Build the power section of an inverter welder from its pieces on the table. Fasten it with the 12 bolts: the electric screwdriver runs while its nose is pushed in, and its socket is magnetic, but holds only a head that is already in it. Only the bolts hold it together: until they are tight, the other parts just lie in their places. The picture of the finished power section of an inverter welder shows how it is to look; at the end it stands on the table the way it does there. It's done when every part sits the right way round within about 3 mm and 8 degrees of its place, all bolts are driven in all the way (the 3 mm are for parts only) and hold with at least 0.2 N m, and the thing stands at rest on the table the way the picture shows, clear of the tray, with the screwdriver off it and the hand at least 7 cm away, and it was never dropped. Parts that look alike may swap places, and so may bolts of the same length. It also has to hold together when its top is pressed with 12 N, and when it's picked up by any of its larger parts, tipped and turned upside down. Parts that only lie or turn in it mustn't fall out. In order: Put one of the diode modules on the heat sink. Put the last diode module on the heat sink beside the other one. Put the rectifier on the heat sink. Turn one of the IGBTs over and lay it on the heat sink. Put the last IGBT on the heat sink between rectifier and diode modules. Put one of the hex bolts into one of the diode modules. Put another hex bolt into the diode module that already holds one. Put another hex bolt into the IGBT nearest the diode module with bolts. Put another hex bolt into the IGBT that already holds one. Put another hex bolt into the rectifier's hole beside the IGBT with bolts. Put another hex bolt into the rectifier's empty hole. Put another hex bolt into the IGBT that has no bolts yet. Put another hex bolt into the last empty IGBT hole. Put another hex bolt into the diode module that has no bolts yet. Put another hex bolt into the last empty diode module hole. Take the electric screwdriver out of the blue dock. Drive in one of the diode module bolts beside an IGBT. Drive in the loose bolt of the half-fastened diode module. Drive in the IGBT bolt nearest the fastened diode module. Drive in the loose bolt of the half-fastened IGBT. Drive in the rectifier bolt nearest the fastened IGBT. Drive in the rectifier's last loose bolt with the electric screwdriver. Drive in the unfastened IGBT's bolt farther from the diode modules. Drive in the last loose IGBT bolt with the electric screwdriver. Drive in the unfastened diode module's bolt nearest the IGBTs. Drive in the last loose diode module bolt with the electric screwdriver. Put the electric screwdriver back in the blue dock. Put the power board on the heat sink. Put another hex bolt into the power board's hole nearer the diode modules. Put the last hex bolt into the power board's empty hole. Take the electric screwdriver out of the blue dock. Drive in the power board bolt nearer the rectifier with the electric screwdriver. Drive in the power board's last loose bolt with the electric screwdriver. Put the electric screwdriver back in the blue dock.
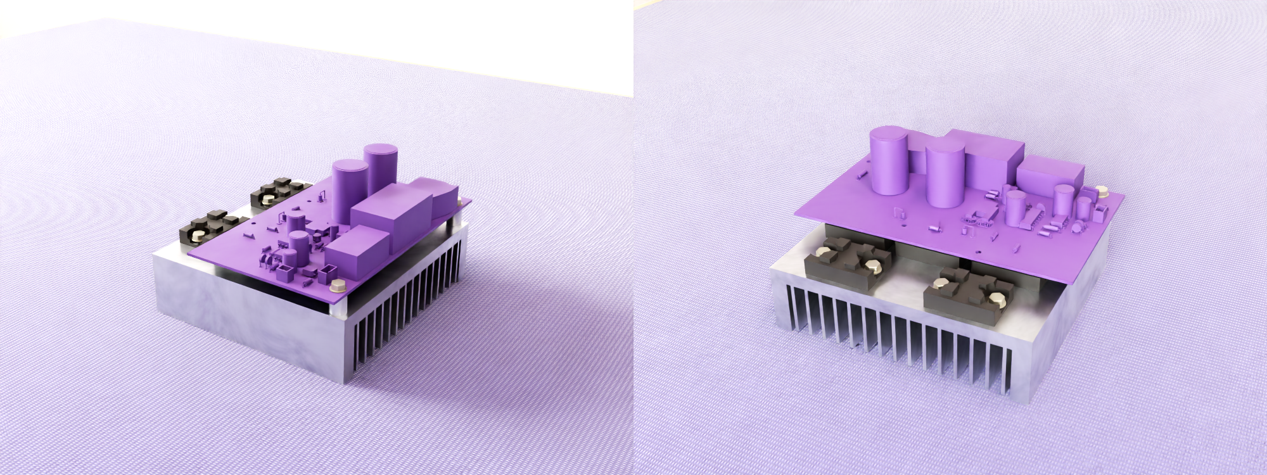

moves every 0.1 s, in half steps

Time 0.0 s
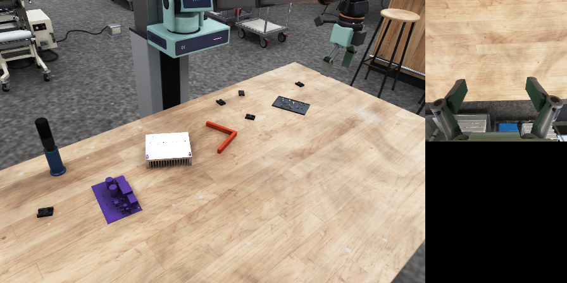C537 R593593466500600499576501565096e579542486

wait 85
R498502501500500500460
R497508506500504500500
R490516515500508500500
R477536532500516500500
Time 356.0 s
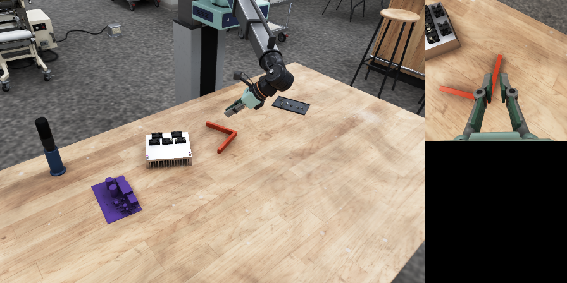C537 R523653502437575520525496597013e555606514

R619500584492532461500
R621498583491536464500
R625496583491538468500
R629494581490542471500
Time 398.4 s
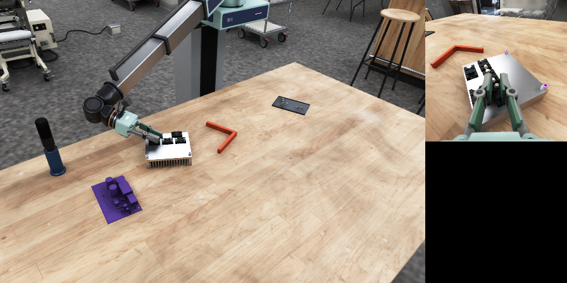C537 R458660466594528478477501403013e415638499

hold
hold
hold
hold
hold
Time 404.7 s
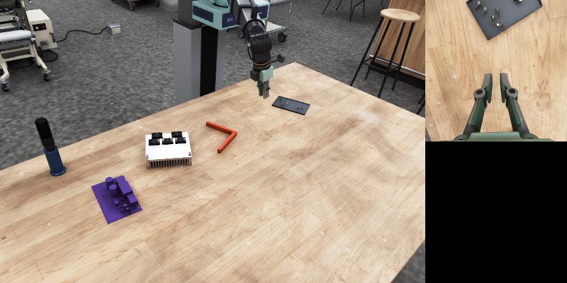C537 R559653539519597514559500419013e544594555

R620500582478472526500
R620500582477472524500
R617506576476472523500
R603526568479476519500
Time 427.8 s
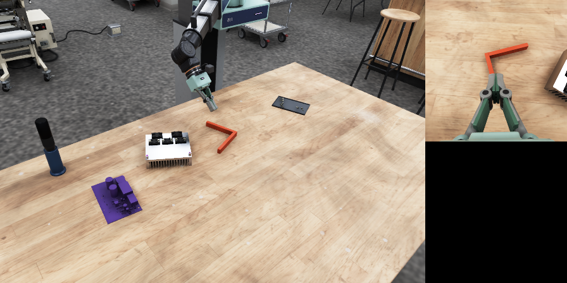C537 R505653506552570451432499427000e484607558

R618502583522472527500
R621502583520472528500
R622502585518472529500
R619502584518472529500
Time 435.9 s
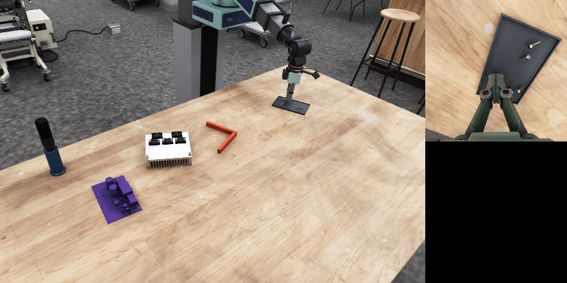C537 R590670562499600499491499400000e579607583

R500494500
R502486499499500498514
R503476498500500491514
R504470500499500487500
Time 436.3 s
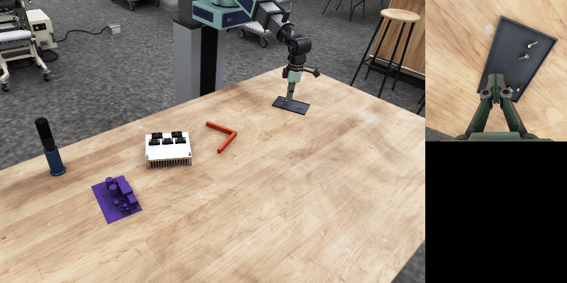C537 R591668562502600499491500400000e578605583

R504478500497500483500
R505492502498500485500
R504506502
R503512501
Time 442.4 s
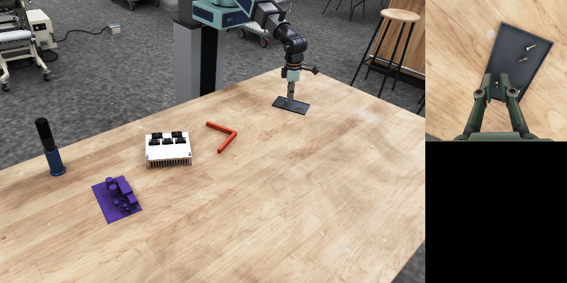C537 R591668563509600499491499400014e575605584

R499504498501500511500
R499506498502500520500
R498506497501502522500
R499504498503502521500
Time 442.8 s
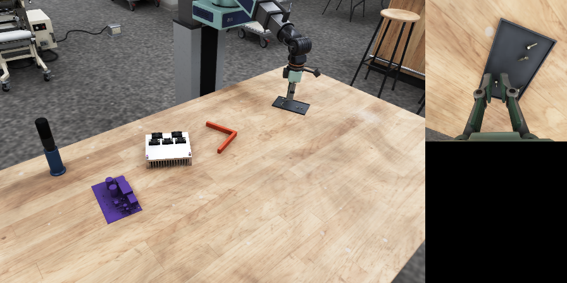C537 R591668562501600499491499400014e578605583

R499502498502500515500
hold
R500500500500500504500
hold
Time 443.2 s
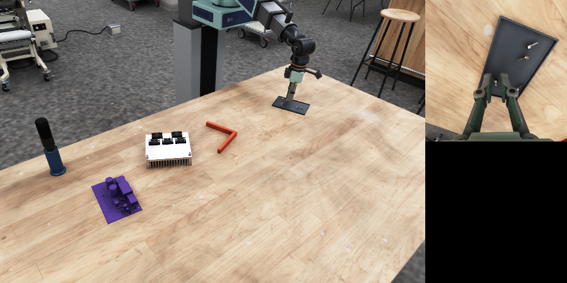C537 R591669562495600500491499400014e582606583

hold
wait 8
R498502501
R497504502499500503500
R497506502
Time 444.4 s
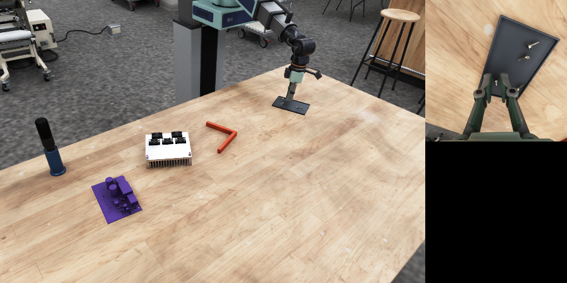C537 R591669562494600500490499400014e582606583

R498508501
R500510500
R500512500
R500514500
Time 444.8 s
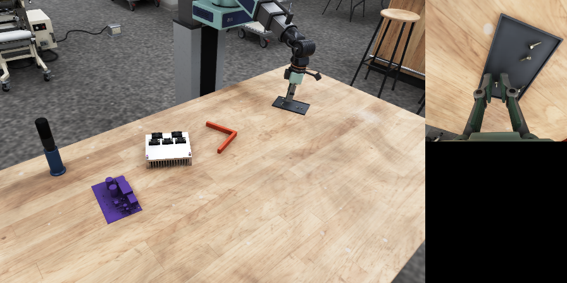C537 R591670562493600500490499400014e582607583

R500516500
R500516500
R500516500
R500500500
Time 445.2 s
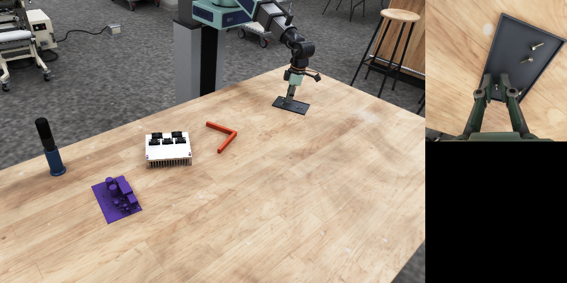C537 R591672562494600500490499400014e582609583

hold
hold
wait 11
R500500500500500500486
hold
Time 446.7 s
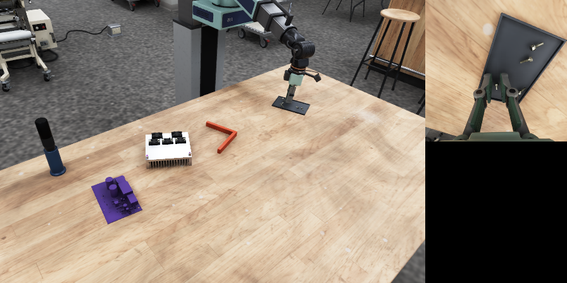C537 R591672562493600500490499400014e582608583

hold
hold
hold
R500494500
R500484500
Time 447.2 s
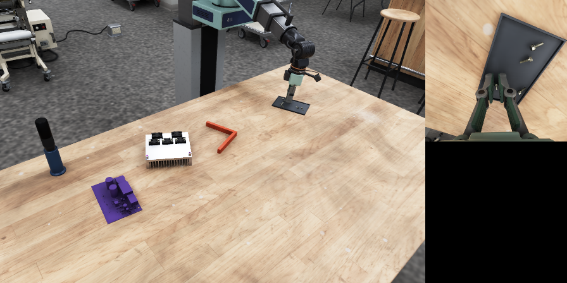C537 R591672562493600500490499400008e582608583

R500462500
R502438499
R501416497
R498402497
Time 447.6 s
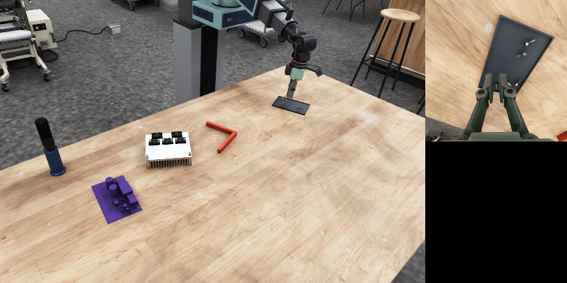C537 R591665562493600500490499400008e582601583

R482402489500504496500
R463412479499510489500
R435434463498518480500
R409458445496524472500
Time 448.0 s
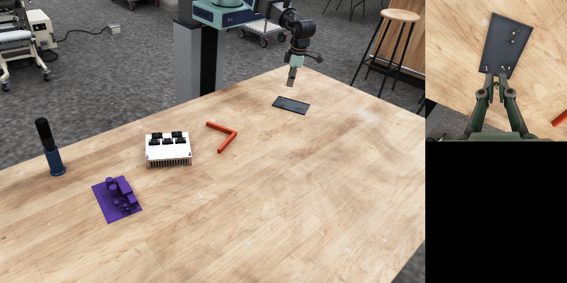C537 R586649560498600499486499401008e576589582

R391478433494528469500
R380488426490530466500
R374492424489530465500
R373494425488532466500
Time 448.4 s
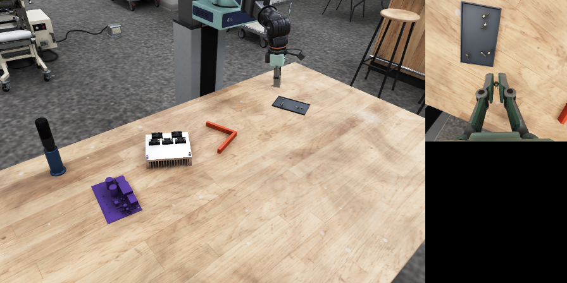C537 R571647550513599496473500404008e553588575

R370498424486532467500
R368500425484532468500
R369500422482532469500
R371498421482532469500
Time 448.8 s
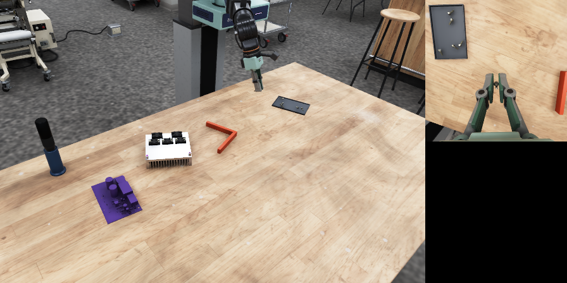C537 R551646538530594485457500410008e528590570

R371496419481532470500
R371494419479532471500
R371494421477532472500
R372496423477532472500
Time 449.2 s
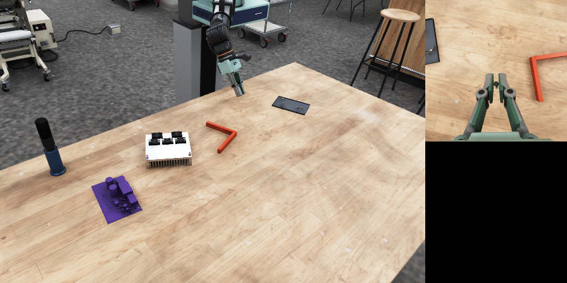C537 R531646525542586470442500419008e506594566

R373496422475532473500
R376496423474532474500
R378498422472532475500
R375500421472532475500
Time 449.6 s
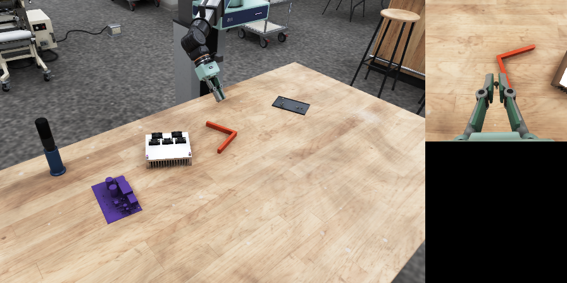C537 R510645511548571449427500431008e488600564

R372500421471532477500
R370500420469532478500
R368498421469532478500
R366496422469532481500
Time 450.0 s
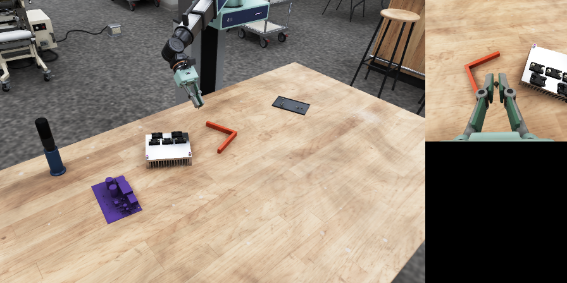C537 R492645500547558433418500443008e471607560

R366496422467534482500
R366496422466534485500
R372498421466532485500
R378506422467530486500
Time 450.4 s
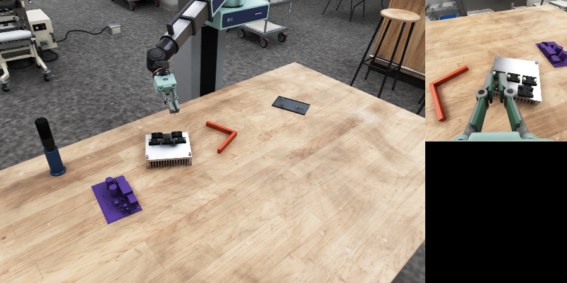C537 R469644486537538415408500460008e457616556

R396524435474526490500
R420548451480520493500
R448560472486514496500
R472558486
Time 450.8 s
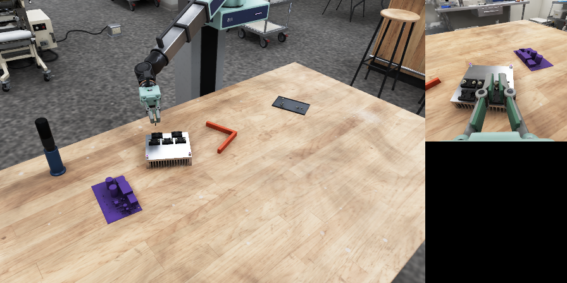C537 R455650477528525407404500471008e449628550

R488542495
R497524499
hold
hold
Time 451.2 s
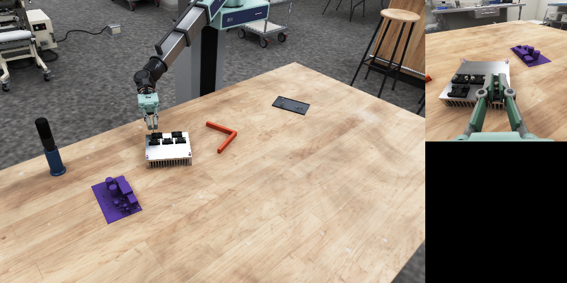C537 R454655476527523407404500472008e448633550

hold
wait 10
R497502499
R495504498501500502500
R495508498
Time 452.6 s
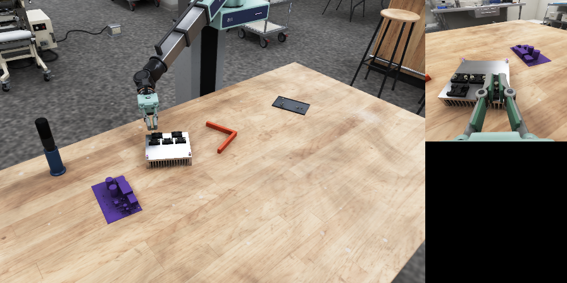C537 R453655476527523407404500472008e448633550

R497510499
R499512498
R500512500
R500512500
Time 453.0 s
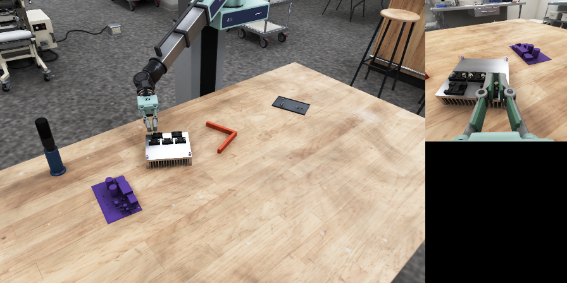C537 R453657476527524407404499472008e448635550

R500512500
R500512500
R500510500
R500508500
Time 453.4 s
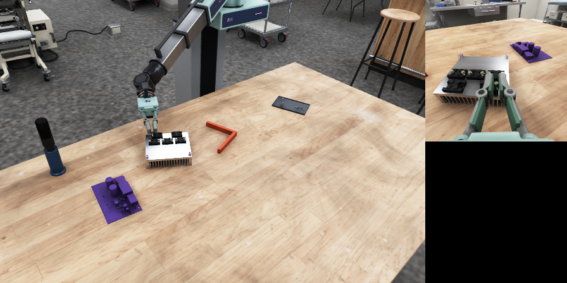C537 R453659476527524407404499472008e448636549

R500508500
R500508500
R500508500
R500508500
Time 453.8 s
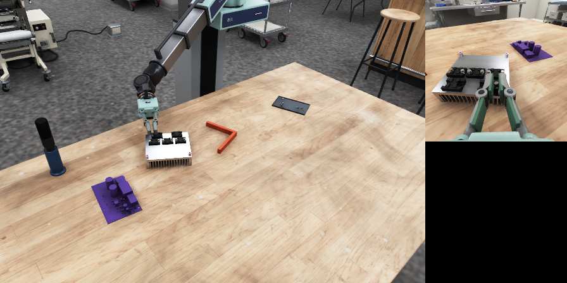C537 R453660476527524407404499472008e447637549

R500508500
R500500500
hold
hold
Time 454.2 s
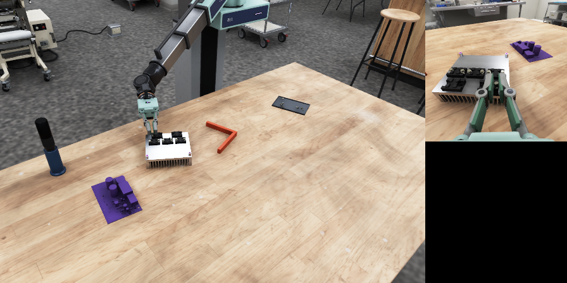C537 R453660476527524407404499472008e447638549

hold
hold
hold
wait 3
R500500500500500500514
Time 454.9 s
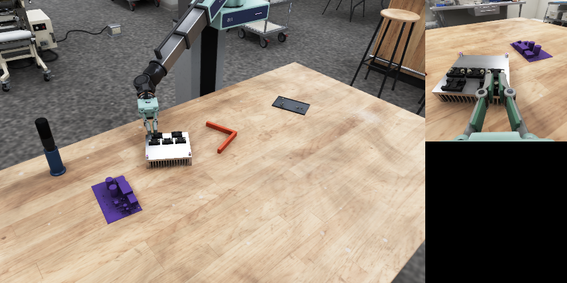C537 R453660476527524407404499472008e447637549

R500500500500500500505
hold
hold
hold
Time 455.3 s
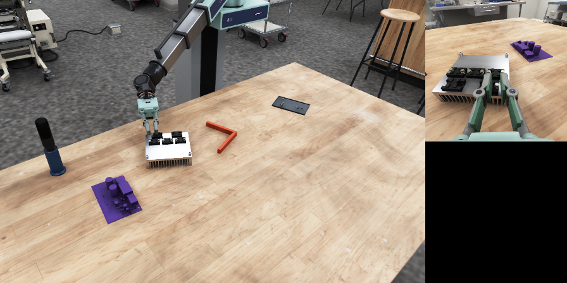C537 R453660476527524407404499472013e448637549

hold
hold
hold
hold
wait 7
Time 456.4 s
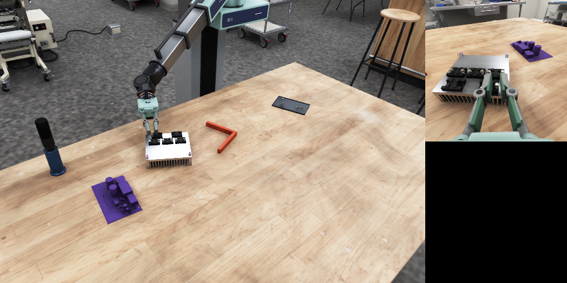C537 R453660476527524407404499472013e447637549

hold
hold
hold
hold
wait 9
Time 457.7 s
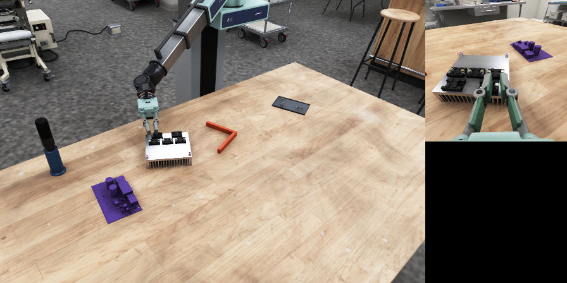C537 R453660476527524407404499472013e447637549

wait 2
R500496500
R501484502
R510470506503498501500
R527454515505492502500
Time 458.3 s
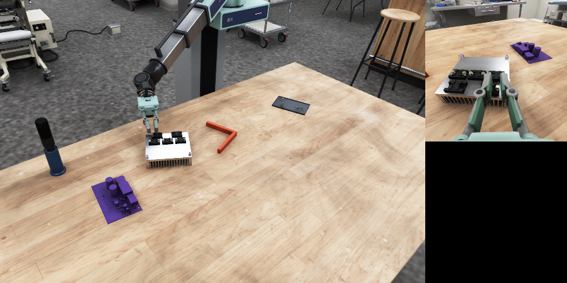C537 R454657476527525407404499472013e448636550

R551452529512482505500
R579466547521470509500
R602482562527462512500
R617494572533456514500
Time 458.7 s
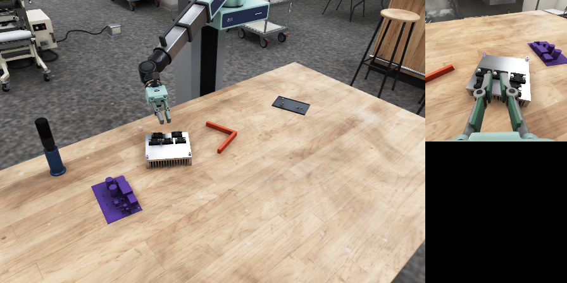C537 R466652484540536415410499457013e452625552

R626500576533454518500
R633502577534452520500
R635506580532452523500
R634506583530450524500
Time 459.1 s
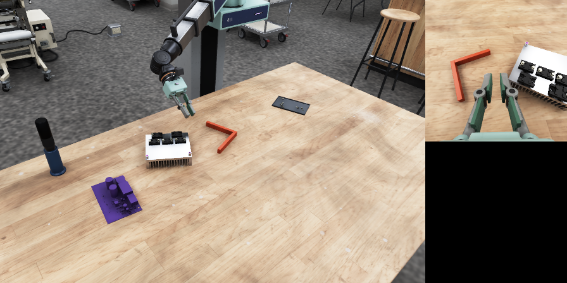C537 R486652496554554435423499436013e463616555

R632504586529450527500
R632500586527450528500
R631496585527450531500
R629496581523452533500
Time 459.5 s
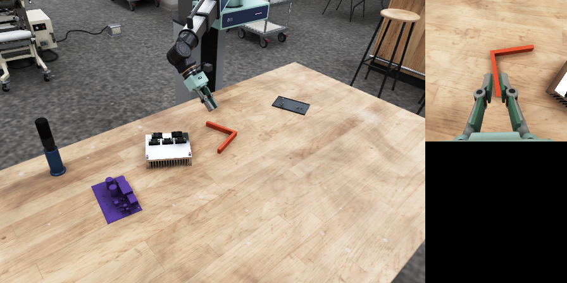C537 R507652510558571460444499417013e478608556

R628500579520452532500
R628502579519452533500
R629504581515450535500
R631506582513450536500
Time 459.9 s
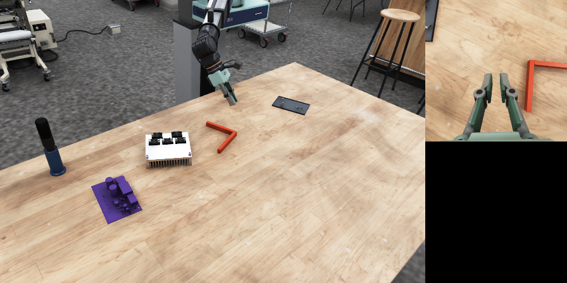C537 R527653522550584482467499406013e498601556

R630504580512450537500
R629500579507452537500
R628498577506452538500
R627496578503452537500
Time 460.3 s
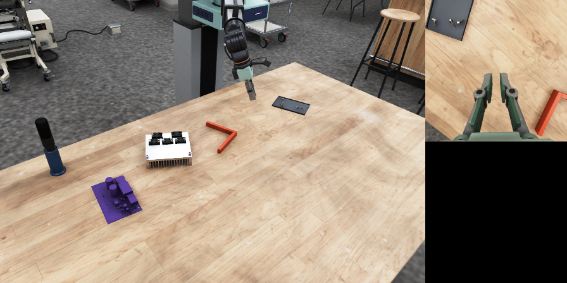C537 R548653535534594497494499400013e523596560

R625498579501452538500
R624498577498452538500
R625500574496452537500
R624504573493452536500
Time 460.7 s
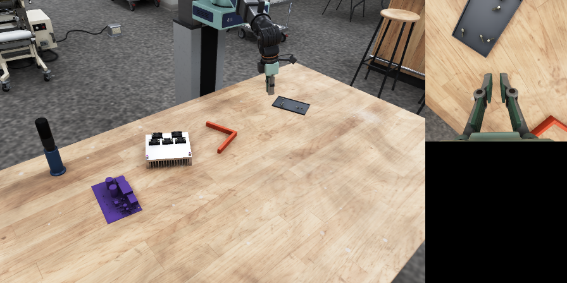C537 R567653547514599502520499402013e549593568

R616514568492454534500
R602530559492460530500
R579550547492468523500
R552568531494478515500
